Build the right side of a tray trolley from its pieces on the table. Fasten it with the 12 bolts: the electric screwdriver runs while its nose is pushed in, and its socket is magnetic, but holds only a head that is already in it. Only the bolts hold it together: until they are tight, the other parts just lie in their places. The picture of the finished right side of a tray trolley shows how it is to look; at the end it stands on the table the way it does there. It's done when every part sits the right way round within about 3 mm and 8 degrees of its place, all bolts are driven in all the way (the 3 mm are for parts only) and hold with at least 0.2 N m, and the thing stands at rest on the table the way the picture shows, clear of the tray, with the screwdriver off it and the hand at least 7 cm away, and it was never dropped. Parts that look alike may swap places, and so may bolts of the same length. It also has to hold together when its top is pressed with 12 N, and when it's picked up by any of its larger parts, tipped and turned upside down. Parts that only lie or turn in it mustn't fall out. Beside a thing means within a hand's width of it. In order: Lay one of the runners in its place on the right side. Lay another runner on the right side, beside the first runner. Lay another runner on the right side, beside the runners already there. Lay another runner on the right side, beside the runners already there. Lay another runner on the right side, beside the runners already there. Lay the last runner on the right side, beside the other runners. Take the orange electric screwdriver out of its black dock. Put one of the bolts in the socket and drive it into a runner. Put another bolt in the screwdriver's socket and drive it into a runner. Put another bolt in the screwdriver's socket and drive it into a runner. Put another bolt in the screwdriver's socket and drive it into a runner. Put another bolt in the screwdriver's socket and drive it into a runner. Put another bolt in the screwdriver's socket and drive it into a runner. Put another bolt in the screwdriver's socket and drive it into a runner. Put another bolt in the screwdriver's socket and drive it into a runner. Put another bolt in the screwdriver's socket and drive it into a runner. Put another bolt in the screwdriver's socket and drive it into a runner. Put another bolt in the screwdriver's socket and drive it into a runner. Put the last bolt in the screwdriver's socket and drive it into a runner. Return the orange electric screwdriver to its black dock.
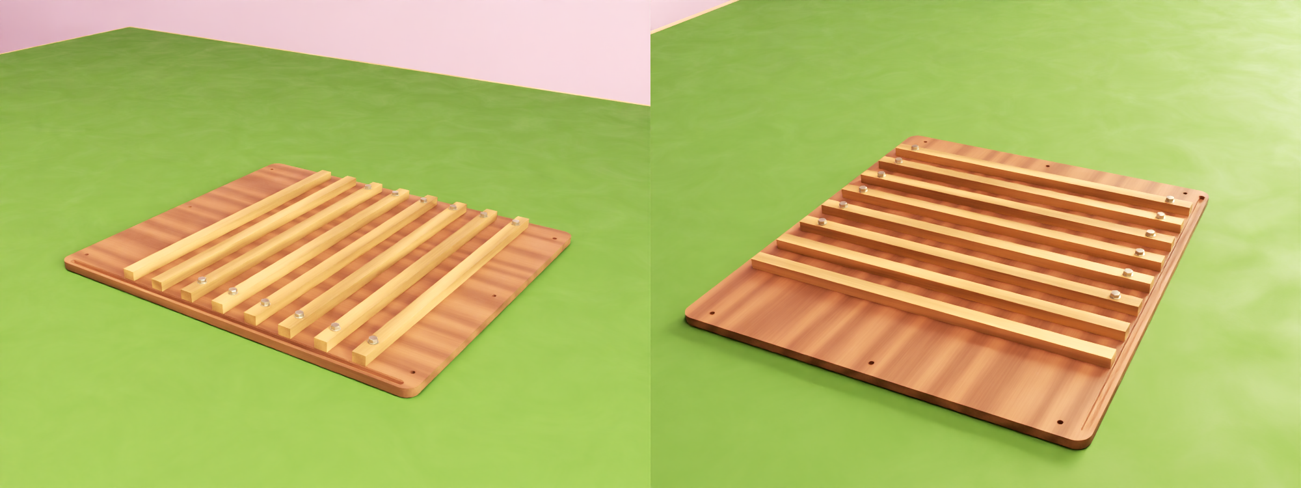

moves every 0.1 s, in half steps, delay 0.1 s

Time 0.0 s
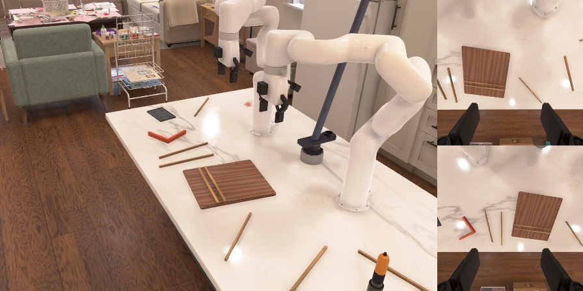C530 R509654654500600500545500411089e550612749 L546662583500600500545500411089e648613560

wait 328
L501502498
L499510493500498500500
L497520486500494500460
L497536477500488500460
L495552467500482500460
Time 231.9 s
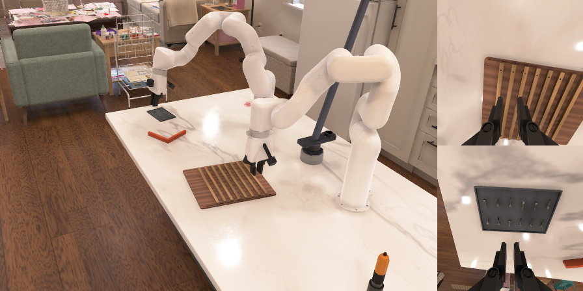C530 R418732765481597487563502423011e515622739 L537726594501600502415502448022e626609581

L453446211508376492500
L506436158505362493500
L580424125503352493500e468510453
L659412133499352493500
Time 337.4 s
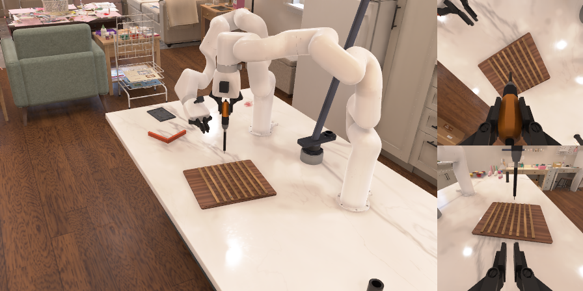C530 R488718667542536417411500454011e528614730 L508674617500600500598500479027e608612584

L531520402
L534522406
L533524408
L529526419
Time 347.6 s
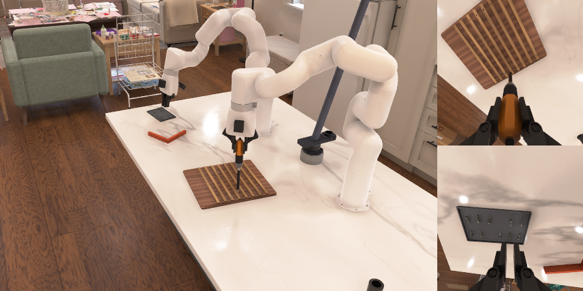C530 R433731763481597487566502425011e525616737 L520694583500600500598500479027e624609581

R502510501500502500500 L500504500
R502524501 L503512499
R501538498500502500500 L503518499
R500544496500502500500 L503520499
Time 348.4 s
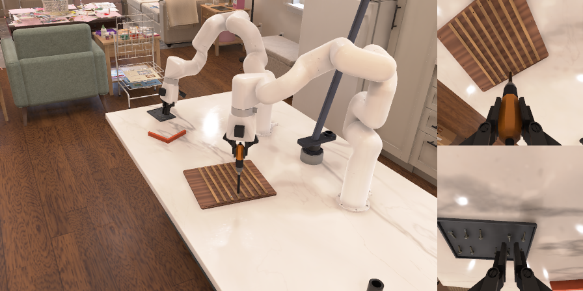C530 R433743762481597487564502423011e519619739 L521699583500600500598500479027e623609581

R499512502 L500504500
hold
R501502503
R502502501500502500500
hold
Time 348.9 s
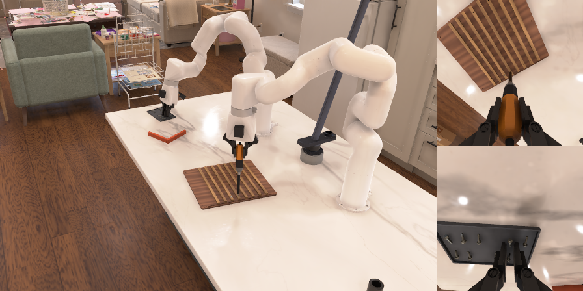C530 R433745762481597487564502423011e517620740 L521699583501600500598499479027e623609581

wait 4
R500502500
hold
L500500500
L502496501
L502494501
L499494502
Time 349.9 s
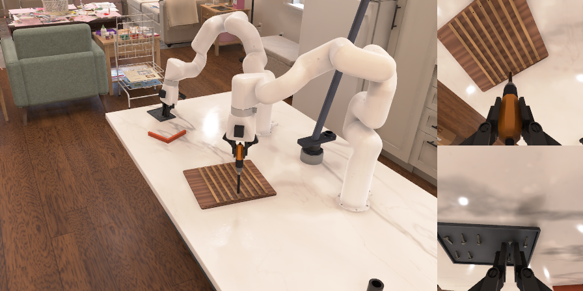C530 R433745762481597487563502423011e517620739 L521699583501600500598499479027e623609581

L497498501
L499502502
L500504500
L501504498
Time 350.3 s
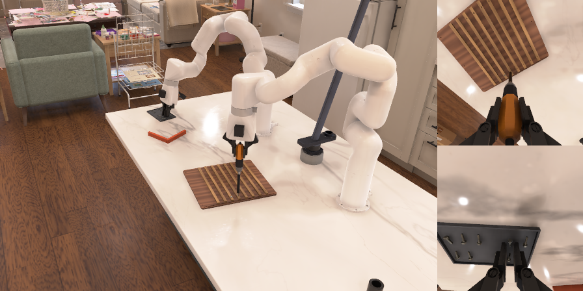C530 R433745762481597487564502423011e517620739 L521699583500600500598500479027e623609581

L501504498
hold
hold
hold
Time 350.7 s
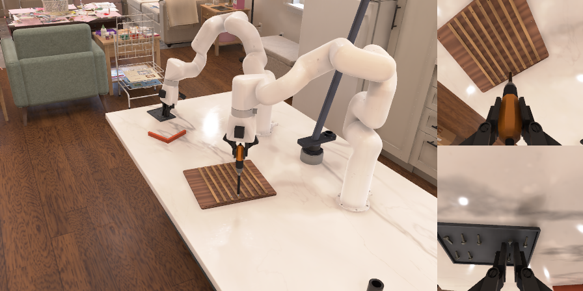C530 R433745762481597487564502423011e517620739 L521700583500600500598500479027e623609581

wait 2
R500502500500500500489
L497502501
L500506500
L502510501
L504508500
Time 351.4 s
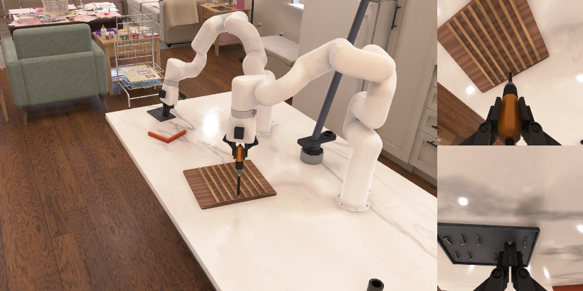C530 R433745762481597487564502423002e517620739 L521701583501600500598499479027e623609581

L506512501
L507512499
L507516499
hold
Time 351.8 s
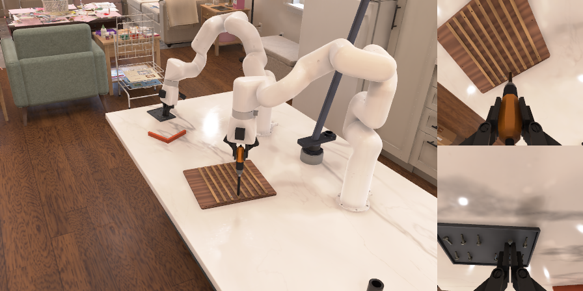C530 R433745762481597487563502423002e517620739 L521702583499600500598501479027e623609581

L504514500
L504512500
hold
hold
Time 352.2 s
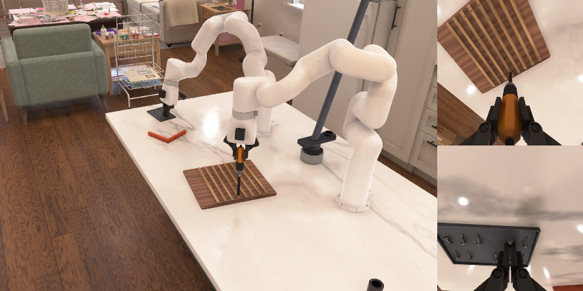C530 R433745762481597487563502423002e517620739 L521702583499600500598501479027e623609581

hold
hold
hold
hold
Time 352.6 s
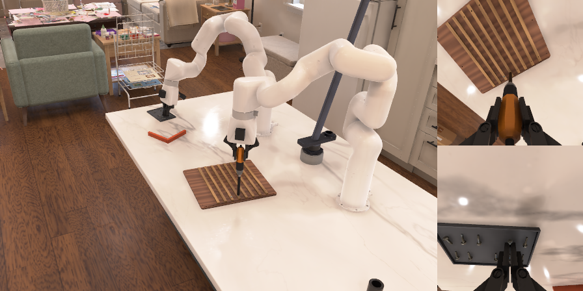C530 R433745762481597487563502423002e517620739 L521702583499600500598501479027e623609581

hold
hold
hold
hold
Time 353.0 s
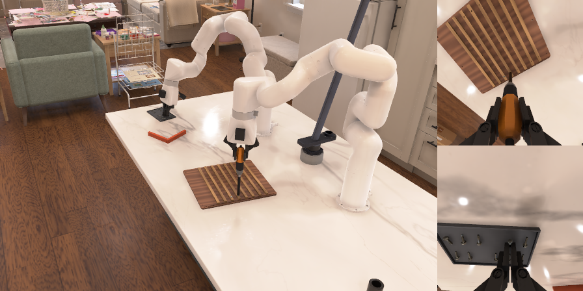C530 R433745762481597487563502423002e517620739 L521702583499600500598501479027e623609581

R500500500 L504512500
R500494500 L505514498
R500484500
R499472502 L506514501
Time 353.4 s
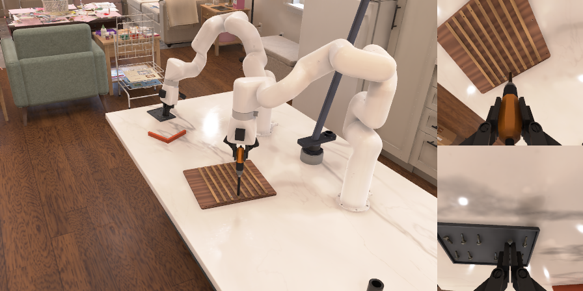C530 R433745762481597487563502423002e518620739 L521702583499600500598501479027e623609581

R500464500
R502454501 L504514500
R503450499500498500500
R503450499500496500500
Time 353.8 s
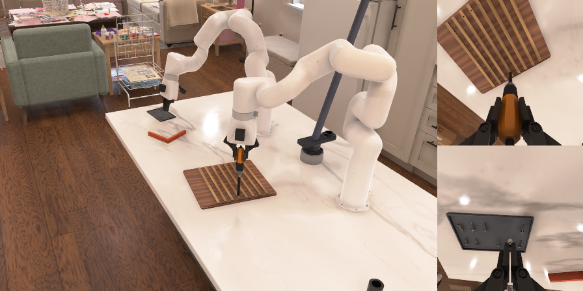C530 R433736763481597487564502423002e522617738 L521703583499600500598500479027e623609581

R503456493500492500500
R506462492500488500500
R509476489498484499500 L507514499
R513486486497478501500
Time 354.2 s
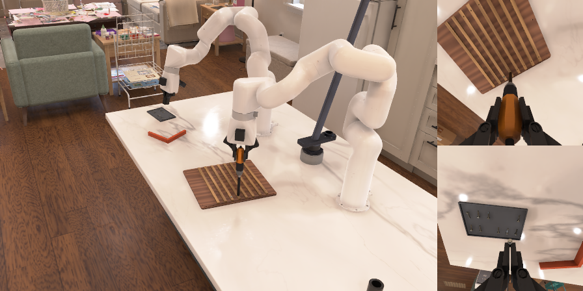C530 R434727761481597486569503428002e528614735 L521703583499600500598500479027e623609581

R512494481497474503500
R513496480497472503500
R515498480497472503500
R514498482497472503500
